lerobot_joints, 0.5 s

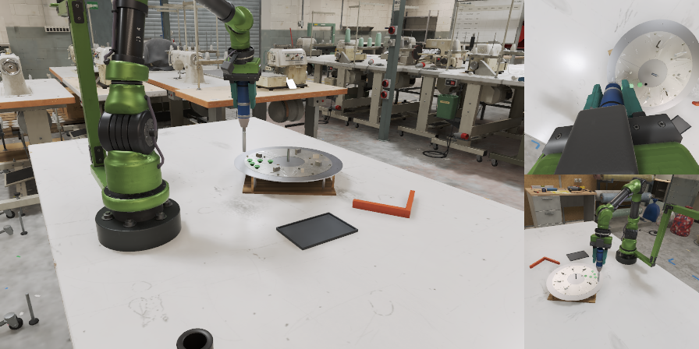R joints -50 8 -27 106 -5 63 -48, 368 193 211, 17 18 -97, 74 -68 0, 37. Camera -172 -743 401, 51 79 -35, 84 -54 1
{"j1.pos": -49.5, "j2.pos": 8.3, "j3.pos": -27.1, "j4.pos": 105.9, "j5.pos": -5.0, "j6.pos": 62.9, "j7.pos": -47.6, "grip.pos": 39}

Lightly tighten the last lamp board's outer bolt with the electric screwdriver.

{"j1.pos": -50.1, "j2.pos": 7.5, "j3.pos": -26.9, "j4.pos": 106.8, "j5.pos": -5.8, "j6.pos": 62.4, "j7.pos": -46.6, "grip.pos": 1}
